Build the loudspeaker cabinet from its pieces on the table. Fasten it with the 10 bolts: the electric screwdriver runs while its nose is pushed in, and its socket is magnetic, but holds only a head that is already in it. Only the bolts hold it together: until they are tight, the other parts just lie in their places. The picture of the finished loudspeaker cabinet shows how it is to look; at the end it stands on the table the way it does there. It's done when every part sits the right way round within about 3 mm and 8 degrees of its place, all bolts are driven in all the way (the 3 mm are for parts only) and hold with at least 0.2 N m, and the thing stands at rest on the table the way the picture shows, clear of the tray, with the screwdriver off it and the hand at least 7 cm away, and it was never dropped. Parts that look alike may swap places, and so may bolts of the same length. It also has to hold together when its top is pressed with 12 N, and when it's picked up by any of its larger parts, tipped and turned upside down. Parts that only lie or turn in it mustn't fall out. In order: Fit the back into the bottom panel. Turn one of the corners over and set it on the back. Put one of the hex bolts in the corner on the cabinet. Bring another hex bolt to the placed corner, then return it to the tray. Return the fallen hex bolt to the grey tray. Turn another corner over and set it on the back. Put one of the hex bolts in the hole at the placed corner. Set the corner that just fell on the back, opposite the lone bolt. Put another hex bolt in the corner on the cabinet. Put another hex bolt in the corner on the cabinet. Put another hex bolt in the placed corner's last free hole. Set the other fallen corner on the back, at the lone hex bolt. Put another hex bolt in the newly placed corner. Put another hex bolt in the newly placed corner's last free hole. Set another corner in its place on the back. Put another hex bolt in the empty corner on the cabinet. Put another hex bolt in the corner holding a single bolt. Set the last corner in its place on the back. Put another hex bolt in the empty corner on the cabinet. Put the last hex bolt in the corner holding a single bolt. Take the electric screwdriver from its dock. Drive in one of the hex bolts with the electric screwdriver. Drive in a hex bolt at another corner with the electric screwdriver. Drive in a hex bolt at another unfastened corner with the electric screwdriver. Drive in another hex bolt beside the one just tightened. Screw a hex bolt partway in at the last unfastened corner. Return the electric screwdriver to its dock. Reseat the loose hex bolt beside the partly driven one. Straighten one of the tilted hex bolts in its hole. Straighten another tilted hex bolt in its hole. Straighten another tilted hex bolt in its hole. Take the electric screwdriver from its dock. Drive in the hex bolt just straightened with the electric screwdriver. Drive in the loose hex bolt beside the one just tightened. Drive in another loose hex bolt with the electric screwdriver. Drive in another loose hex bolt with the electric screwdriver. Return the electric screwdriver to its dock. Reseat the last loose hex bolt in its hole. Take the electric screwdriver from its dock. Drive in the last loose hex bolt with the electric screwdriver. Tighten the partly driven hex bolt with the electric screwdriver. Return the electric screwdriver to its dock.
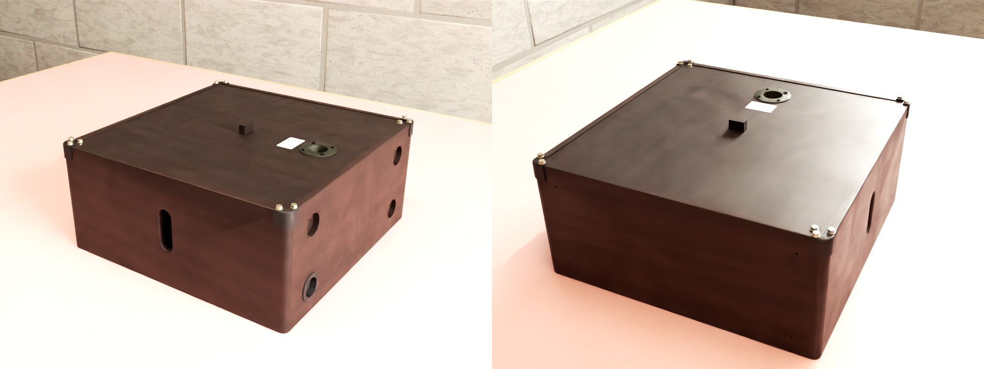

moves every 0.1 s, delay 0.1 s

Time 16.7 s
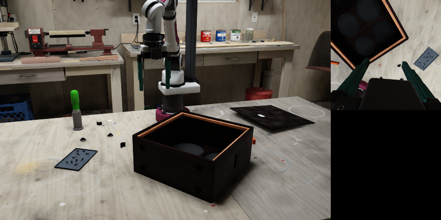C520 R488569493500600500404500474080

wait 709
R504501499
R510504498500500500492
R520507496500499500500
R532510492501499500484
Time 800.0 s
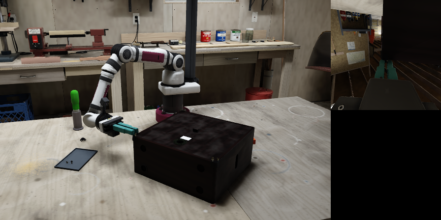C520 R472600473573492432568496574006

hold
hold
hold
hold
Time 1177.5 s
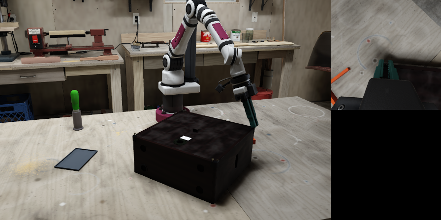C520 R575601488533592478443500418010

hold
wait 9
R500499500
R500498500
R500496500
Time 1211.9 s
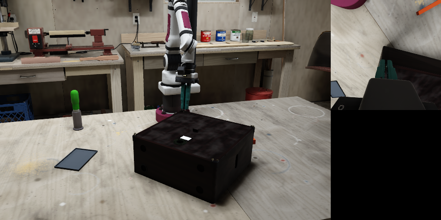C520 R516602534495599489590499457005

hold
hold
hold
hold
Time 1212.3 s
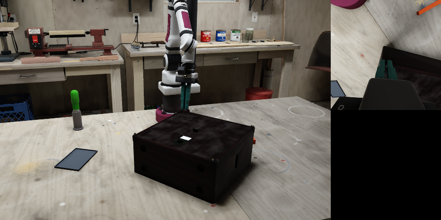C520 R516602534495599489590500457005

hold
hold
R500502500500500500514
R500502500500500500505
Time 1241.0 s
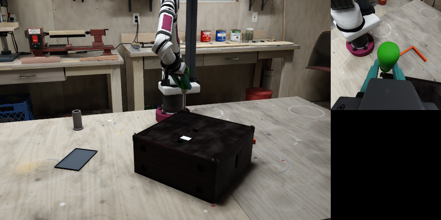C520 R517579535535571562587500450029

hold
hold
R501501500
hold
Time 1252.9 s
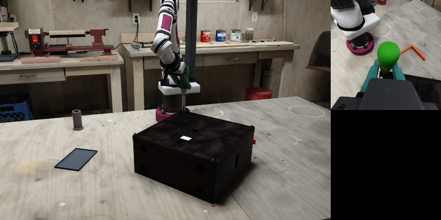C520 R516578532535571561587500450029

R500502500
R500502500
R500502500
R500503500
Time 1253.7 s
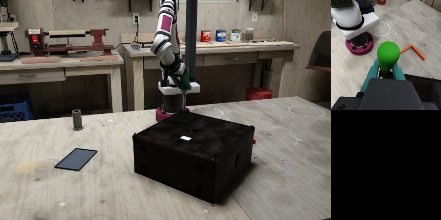C520 R516578532536571561587500450029

R500503501
hold
R500503501
hold
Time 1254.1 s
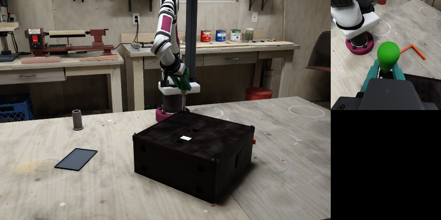C520 R516579532535571561587500450029

hold
hold
R500502500
hold
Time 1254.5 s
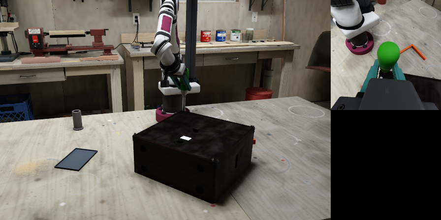C520 R516579532535571561587500450029

hold
hold
R501503500
hold
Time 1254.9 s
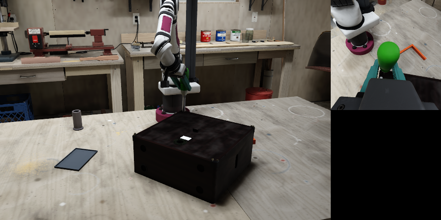C520 R516579532535571561587500450029

hold
hold
R500502501
hold
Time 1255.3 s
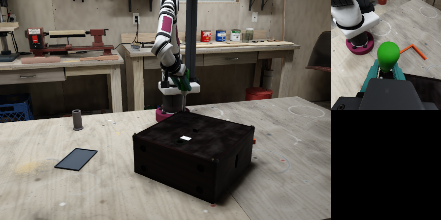C520 R516579532535571562587501450029

R500503501
hold
hold
hold
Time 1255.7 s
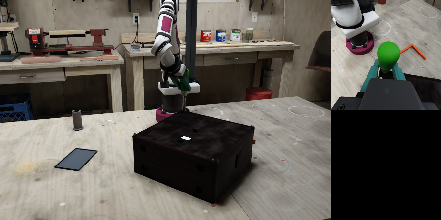C520 R516580532535571561587500450029

hold
R500502500
hold
hold
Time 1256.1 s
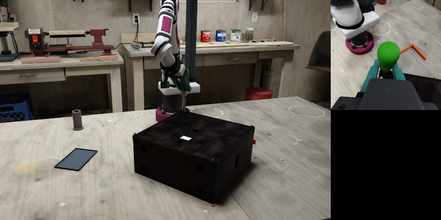C520 R516580532535571561587500450029

hold
hold
hold
R500502501
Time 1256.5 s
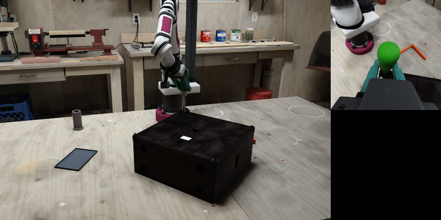C520 R516580532535571561587500450029

hold
R501502501
hold
R501502501
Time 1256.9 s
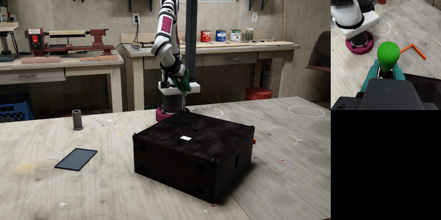C520 R516580532535571561587500450029

hold
R500503501
hold
R501503500
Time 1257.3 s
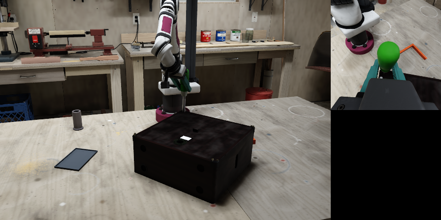C520 R516580532535571561587500450029

hold
hold
R500502500
hold
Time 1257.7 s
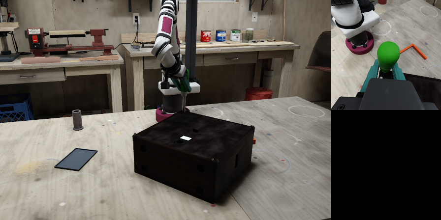C520 R516580532535571561587501450029

R499502500
hold
hold
hold
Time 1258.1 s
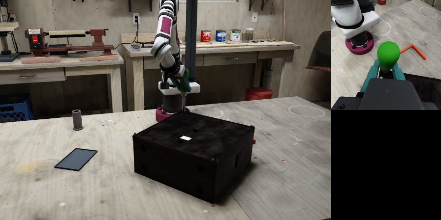C520 R516580532535570562587500450029

hold
hold
hold
hold
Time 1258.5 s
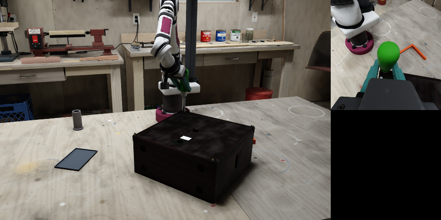C520 R516580532535570562587500450029

hold
hold
hold
hold
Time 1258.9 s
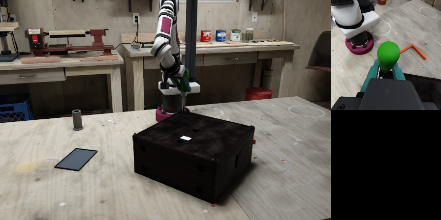C520 R516580532535570562587500450029

hold
hold
hold
hold
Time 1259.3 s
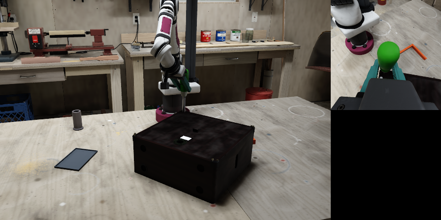C520 R516580532535570562587500450029

hold
hold
hold
hold
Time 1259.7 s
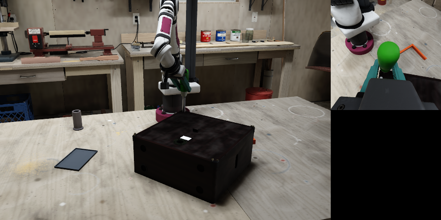C520 R516580532535570562587500450029

hold
hold
hold
hold
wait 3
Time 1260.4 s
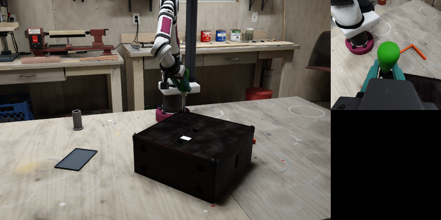C520 R516580532535570562587500450029

hold
hold
hold
hold
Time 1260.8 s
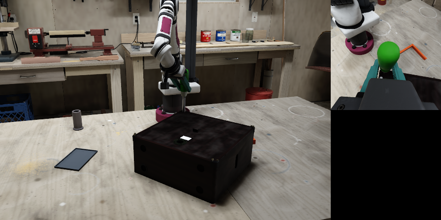C520 R516580532535570562587500450029

hold
hold
hold
hold
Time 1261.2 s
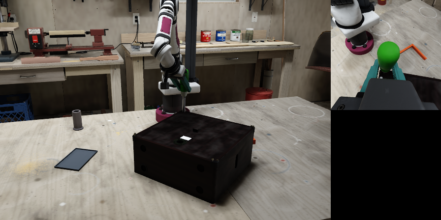C520 R516580532535570562587500450029

hold
hold
hold
hold
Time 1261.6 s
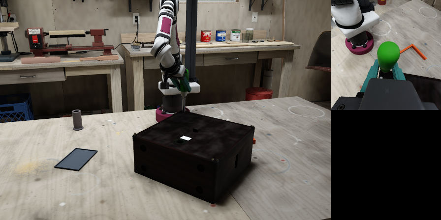C520 R516580532535570562587500450029

hold
hold
hold
hold
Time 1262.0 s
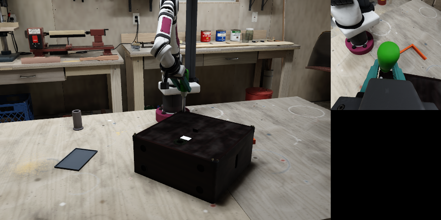C520 R516580532535570562587500450029

hold
hold
hold
hold
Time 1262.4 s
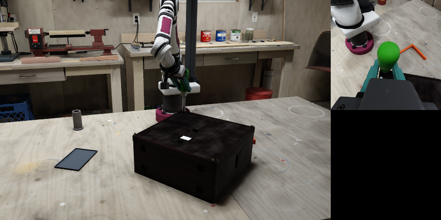C520 R516580532535570562587500450029

hold
hold
hold
hold
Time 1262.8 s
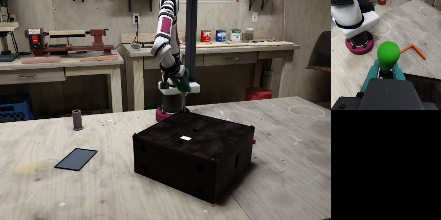C520 R516580532535570562587500450029

hold
hold
hold
hold
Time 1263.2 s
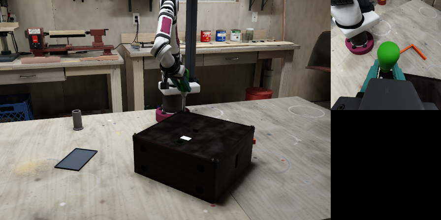C520 R516580532535570562587500450029

hold
hold
hold
hold
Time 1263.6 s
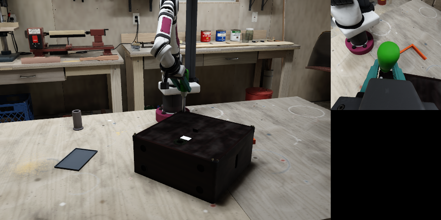C520 R516580532535570562587500450029

hold
hold
hold
hold
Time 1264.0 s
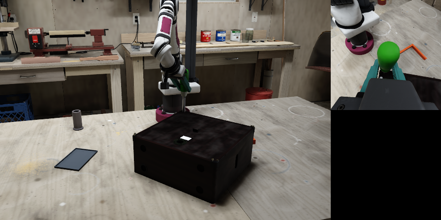C520 R516580532535570562587500450029

hold
hold
R500502500
R500501500
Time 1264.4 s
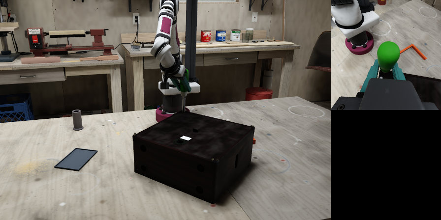C520 R516580532535570562587500450029

R500499500
R500496500
R500494500
R500491500
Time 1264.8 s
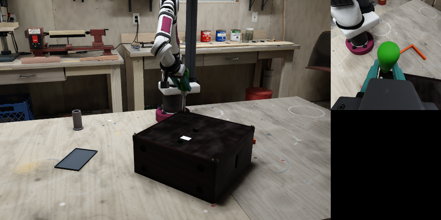C520 R516579532535571562587500450029

R500489500499499499500
R502490498496495496500
R505493494492491492500
R509496491487485487500
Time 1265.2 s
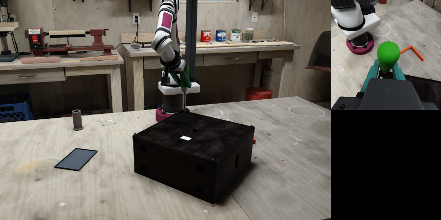C520 R516576532535572560588496453029

R511499489482480484500
R513500487479476483500
R514500486478474482500
R514501486478473482500
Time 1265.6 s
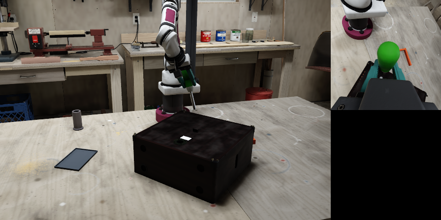C520 R521575527535578552594468484029

R515501486478473483500
R515500486478472484500
R514500486477472485500
R514499486477472486500
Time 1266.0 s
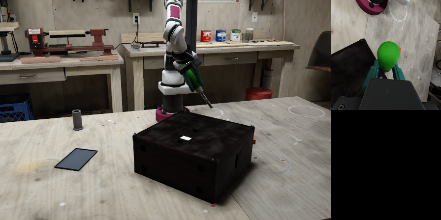C520 R527576521536584540578449536029

R514499486477471487500
R515499486477470488500
R515499486477470489500
R516499486476470491500
